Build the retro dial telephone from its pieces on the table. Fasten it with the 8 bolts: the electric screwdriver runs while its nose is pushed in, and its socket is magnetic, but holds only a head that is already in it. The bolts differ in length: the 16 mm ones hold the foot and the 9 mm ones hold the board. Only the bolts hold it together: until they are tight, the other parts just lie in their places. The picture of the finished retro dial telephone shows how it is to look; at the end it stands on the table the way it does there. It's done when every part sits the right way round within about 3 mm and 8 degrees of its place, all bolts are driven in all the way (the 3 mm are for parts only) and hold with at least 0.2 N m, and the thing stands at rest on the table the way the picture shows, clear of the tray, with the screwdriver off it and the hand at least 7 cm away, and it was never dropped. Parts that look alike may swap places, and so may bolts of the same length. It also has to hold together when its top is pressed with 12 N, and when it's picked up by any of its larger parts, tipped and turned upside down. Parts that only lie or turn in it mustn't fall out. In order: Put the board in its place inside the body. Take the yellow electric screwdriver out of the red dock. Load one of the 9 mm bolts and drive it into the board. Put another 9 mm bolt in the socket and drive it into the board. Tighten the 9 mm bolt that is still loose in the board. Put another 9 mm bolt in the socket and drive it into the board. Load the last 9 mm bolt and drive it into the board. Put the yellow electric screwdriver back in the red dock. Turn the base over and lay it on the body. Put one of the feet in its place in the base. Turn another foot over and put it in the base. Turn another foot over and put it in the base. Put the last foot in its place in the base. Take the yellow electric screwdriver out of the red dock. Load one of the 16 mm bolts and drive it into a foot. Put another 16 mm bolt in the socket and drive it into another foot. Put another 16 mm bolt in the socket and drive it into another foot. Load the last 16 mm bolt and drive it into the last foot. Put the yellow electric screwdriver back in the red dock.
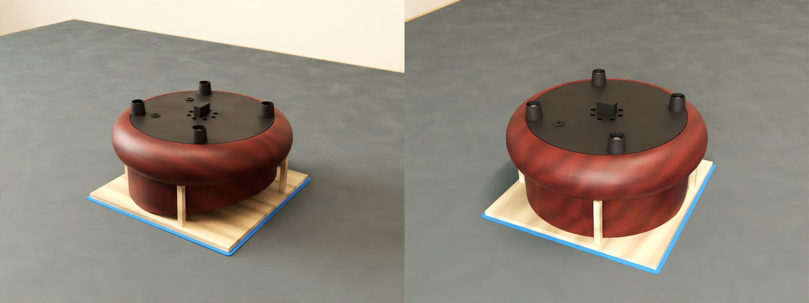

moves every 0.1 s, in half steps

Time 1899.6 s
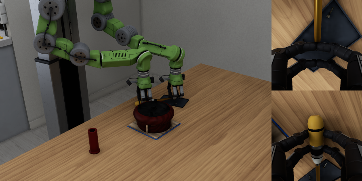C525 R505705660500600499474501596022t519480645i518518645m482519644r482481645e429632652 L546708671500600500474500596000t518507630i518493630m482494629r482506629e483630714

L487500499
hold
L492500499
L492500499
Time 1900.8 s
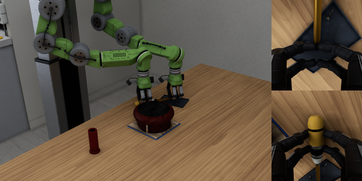C525 R505705660500600499474501596022t518480645i518518645m482519644r482480645e428632652 L546708671500600500474500596001t518508630i518492630m482492629r482508629e483630714

R485498495
R481498494
R482496496
R482498496
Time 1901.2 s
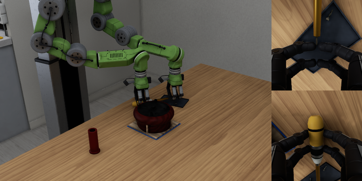C525 R501705659501600499474501596022t518480645i518518645m482519644r482480645e425633651 L545708671500600500474500596003t518509630i518491630m482492629r482508629e483630714

R486498496 Lm500499500
R490498498 Li500499500r500501500
R492498499 Lt500501500m500498501r500502501
hold
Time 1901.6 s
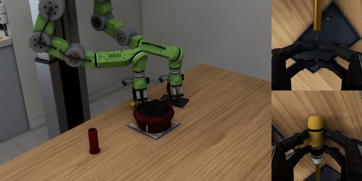C525 R499705658500600499474501596022t518480645i518518645m482519644r482480645e422633651 L546708671500600500474500596004t518510630i518490630m482491630r482509630e483630714

hold
hold
hold
hold
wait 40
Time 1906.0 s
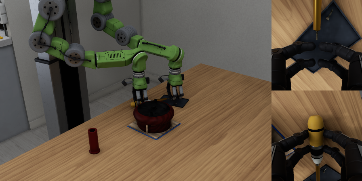C525 R499705658500600499474501596022t518480645i518518645m482519644r482480645e423633651 L546708671500600500474500596004t518510630i518490630m482490630r482510630e483630714

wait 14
Rr500540475
hold
hold
hold
hold
hold
hold
hold
hold
hold
hold
hold
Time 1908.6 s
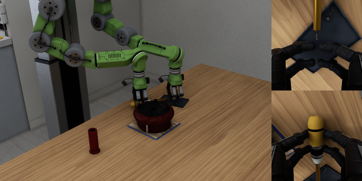C525 R499705658500600499474501596022t518480645i518518645m482519644r482480645e423633651 L546708671500600500474500596004t518510630i518490630m482490630r482510630e483630714

hold
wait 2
R494494499
R486490496
R479484493496496498500e479506497 L497496501t500503500i500497500m500496500r500504500
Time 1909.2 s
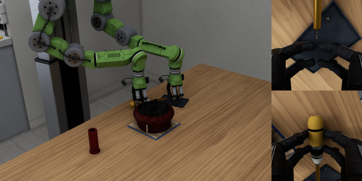C525 R498704658501600499474501596022t518480645i518518645m482519644r482480645e421633651 L546708671500600500474500596004t518510630i518490630m482490630r482510630e483630714

R473478492493490497500 L496494500500502500500
R473468492487486494500 L496488500500510500500
R476464489483480494500 L498482499500522500500
R481462489478476495500 L498478499500538500500
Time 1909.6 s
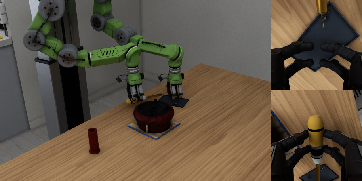C525 R493698655505599490463511592022t518480645i518518645m482519644r482481645e414633650 L545706671500600500482500598010t518513630i518487630m482487630r482513630e483630715

R485460489476474494500 L497474497497558501500
R486462487476474494500 L496474494497572501500
R486462487476474496500t500526487 L498476495497582501500
R483462488475474498500 L496482489497586501500
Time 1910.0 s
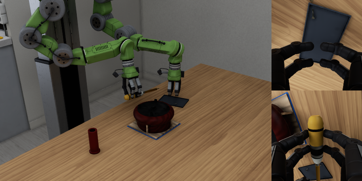C525 R490689652512596474447529580022t518480645i518518645m482519644r482481645e408632650 L545700670499600499534502594010t518513630i518487630m482486630r482514630e482630715

R483464488475476498500 L495486487497586501500
R484464486472476499500 L494488484497586501500
R486462487472476499500 L493494482496586500500
R488462488473476501500 L493500482496586500500
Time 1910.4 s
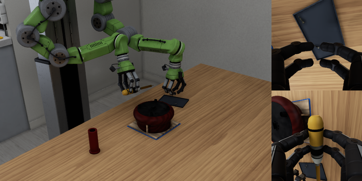C525 R487681649520588458434544561022t518480645i518518645m482519644r482481645e403632648 L544698666497600497584504553010t518513630i518487630m482486630r482514630e483631713

R489462486472478503500 L492506483496586498500
R491464485472478503500 L494510484495586498500
R496464485472478503500 L495514487494586499500
R498464484470480504500 L496516489494588499500
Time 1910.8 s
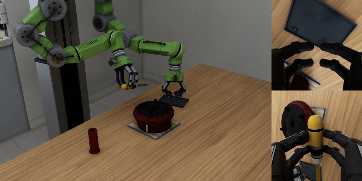C525 R486673645527579444424553538022t518480645i518518645m482519644r482481645e400631647 L543701663495600497599504490010t518513630i518487630m482486630r482514630e484634712

R500464485470480504500 L495518491495586498500
R500464485471480507500 L496518494495580498500
R498464484471482507500 L497516497495572498500
R501464483469482506500 L499512497495556498500
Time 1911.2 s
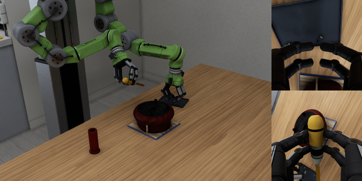C525 R486665641532566432417554514022t518480645i518518645m482519644r482481645e399631646 L542705661494600496575502434010t518513630i518487630m482486630r482514630e485636711

R502464486468484508500 L498508499496538498500
R502464486467486509500 L497504501498522499500
R503464484467486509500 L497500501498508499500
R504466482469486510500r500540476
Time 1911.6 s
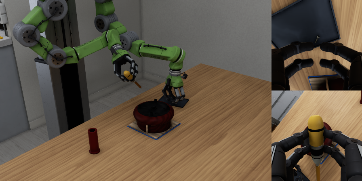C525 R488657637537550422413549491022t518480645i518518645m482519644r482481645e399632646 L542706661494600495561500421010t518513630i518487630m482486630r482514630e485637711

R506466481469486510500
R509468480467488509500
R513472480466490511500
R515472481466492511500
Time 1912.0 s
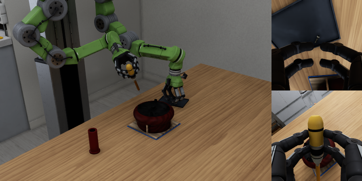C525 R490649632540534415411536472022t518480645i518518645m482519644r482481645e399632646 L542706661494600495561500421010t518513630i518487630m482486630r482514630e485638711

R518472480466492511500
R521474479466492511500
R521476479466494513500
R521482479468496512500
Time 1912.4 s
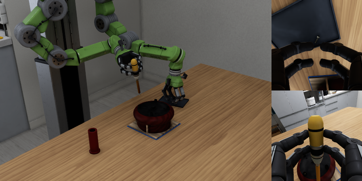C525 R495643627542516411410518461022t518480645i518518645m482519644r482481645e401633647 L542706661494600495561500421010t518513630i518487630m482486630r482514630e485638711

R520488480471496511500
R516498483474496510500
R513510486482498507500
R508516492489498504500
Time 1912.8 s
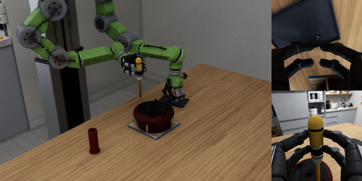C525 R499643622543502410410503457022t518480645i518518645m482519644r482481645e402634648 L542706661494600495561500421010t518513630i518487630m482486630r482514630e485638711

R502514496495498502500
R498510499
hold
hold
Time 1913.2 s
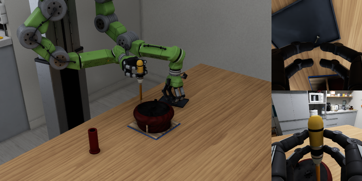C525 R500645622543500410410501457022t518480645i518518645m482519644r482481645e403635648 L542706661494600495561500421010t518513630i518487630m482486630r482514630e485638711

hold
hold
hold
hold
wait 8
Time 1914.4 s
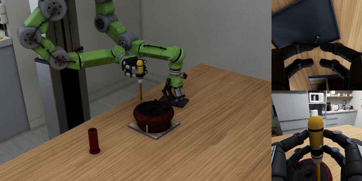C525 R500645622543500410410501457022t518480645i518518645m482519644r482481645e403635648 L542706661494600495561500421010t518513630i518487630m482486630r482514630e485638711

hold
hold
hold
hold
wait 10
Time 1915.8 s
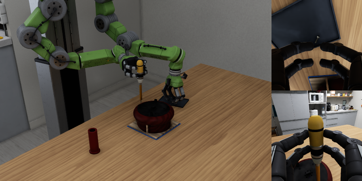C525 R500645622543500410410501457022t518480645i518518645m482519644r482481645e403635648 L542706661494600495561500421010t518513630i518487630m482486630r482514630e485638711

hold
hold
hold
hold
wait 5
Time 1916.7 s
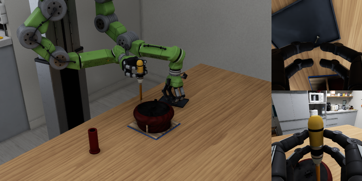C525 R500645622543500410410501457022t518480645i518518645m482519644r482481645e403635648 L542706661494600495561500421010t518513630i518487630m482486630r482514630e485638711

hold
hold
hold
hold
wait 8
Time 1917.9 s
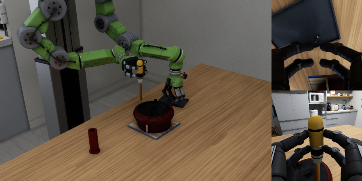C525 R500645622543500410410501457022t518480645i518518645m482519644r482481645e403635648 L542706661494600495561500421010t518513630i518487630m482486630r482514630e485638711

hold
hold
hold
hold
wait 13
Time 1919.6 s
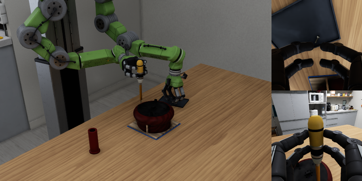C525 R500645622543500410410501457022t518480645i518518645m482519644r482481645e403635648 L542706661494600495561500421010t518513630i518487630m482486630r482514630e485638711

hold
hold
hold
hold
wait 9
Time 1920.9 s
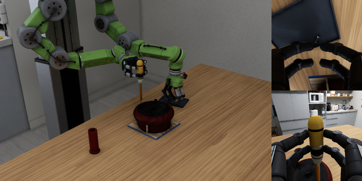C525 R500645622543500410410501457022t518480645i518518645m482519644r482481645e403635648 L542706661494600495561500421010t518513630i518487630m482486630r482514630e485638711

hold
hold
hold
hold
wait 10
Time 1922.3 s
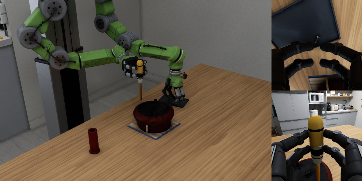C525 R500645622543500410410501457022t518480645i518518645m482519644r482481645e403635648 L542706661494600495561500421010t518513630i518487630m482486630r482514630e485638711

hold
hold
hold
hold
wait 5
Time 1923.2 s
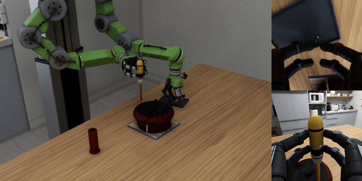C525 R500645622543500410410501457022t518480645i518518645m482519644r482481645e403635648 L542706661494600495561500421010t518513630i518487630m482486630r482514630e485638711

hold
hold
hold
hold
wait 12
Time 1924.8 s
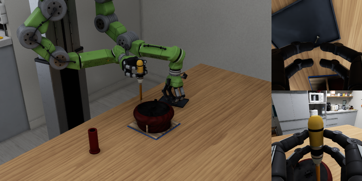C525 R500645622543500410410501457022t518480645i518518645m482519644r482481645e403635648 L542706661494600495561500421010t518513630i518487630m482486630r482514630e485638711

hold
hold
hold
hold
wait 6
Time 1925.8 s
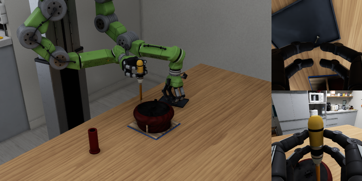C525 R500645622543500410410501457022t518480645i518518645m482519644r482481645e403635648 L542706661494600495561500421010t518513630i518487630m482486630r482514630e485638711

hold
hold
hold
hold
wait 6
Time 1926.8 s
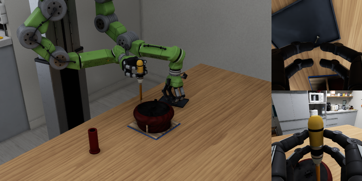C525 R500645622543500410410501457022t518480645i518518645m482519644r482481645e403635648 L542706661494600495561500421010t518513630i518487630m482486630r482514630e485638711

hold
hold
hold
hold
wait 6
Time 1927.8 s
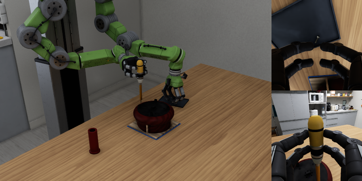C525 R500645622543500410410501457022t518480645i518518645m482519644r482481645e403635648 L542706661494600495561500421010t518513630i518487630m482486630r482514630e485638711

hold
hold
hold
hold
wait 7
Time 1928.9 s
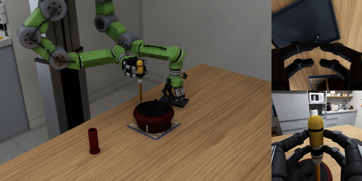C525 R500645622543500410410501457022t518480645i518518645m482519644r482481645e403635648 L542706661494600495561500421010t518513630i518487630m482486630r482514630e485638711

hold
hold
hold
hold
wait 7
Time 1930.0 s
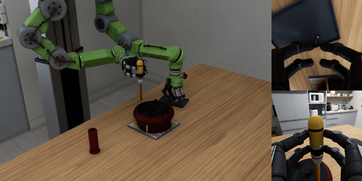C525 R500645622543500410410501457022t518480645i518518645m482519644r482481645e403635648 L542706661494600495561500421010t518513630i518487630m482486630r482514630e485638711

hold
hold
hold
hold
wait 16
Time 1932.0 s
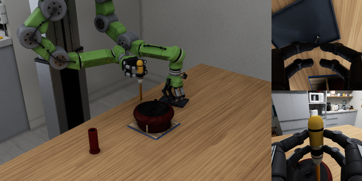C525 R500645622543500410410501457022t518480645i518518645m482519644r482481645e403635648 L542706661494600495561500421010t518513630i518487630m482486630r482514630e485638711

hold
hold
hold
hold
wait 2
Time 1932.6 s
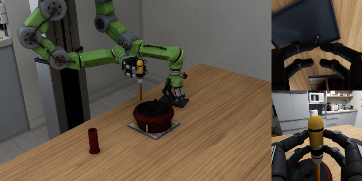C525 R500645622543500410410501457022t518480645i518518645m482519644r482481645e403635648 L542706661494600495561500421010t518513630i518487630m482486630r482514630e485638711

hold
hold
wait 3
R496498498
R495500496
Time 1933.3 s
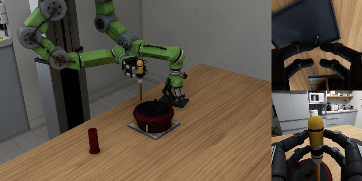C525 R500645622543500410410501457022t518480645i518518645m482519644r482481645e402635648 L542706661494600495561500421010t518513630i518487630m482486630r482514630e485638711

R492500492
R490500487
R490502487
R491504490
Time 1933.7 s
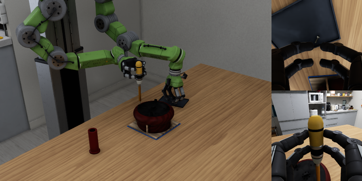C525 R498646619543500410410501457022t518480645i518518645m482519644r482481645e400634647 L542706661494600495561500421010t518513630i518487630m482486630r482514630e485638711

R494506495
R496506498
R497506501
R499506502
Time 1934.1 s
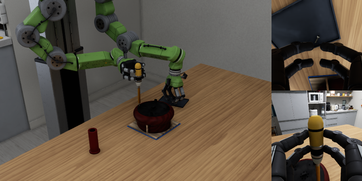C525 R498647618543500410410501457022t518480645i518518645m482519644r482481645e400635647 L542706661494600495561500421010t518513630i518487630m482486630r482514630e485638711

R499504502
R497502501
R497502501
hold
